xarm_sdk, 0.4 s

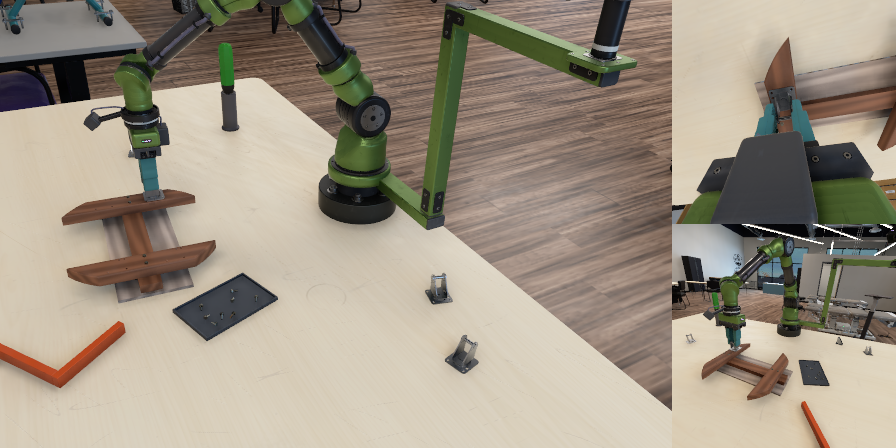R 404 -142 81, 1 -1 -100, 10 100 -1, 24. Camera 602 977 674, -42 -74 -54, -88 47 3
arm.set_servo_cartesian([404.3, -141.5, 80.7, -179.6, 0.5, 174.5])
arm.set_gripper_position(219)

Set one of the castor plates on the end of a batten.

arm.set_servo_cartesian([404.6, -144.4, 80.8, -179.7, 0.4, 174.5])
arm.set_gripper_position(1)
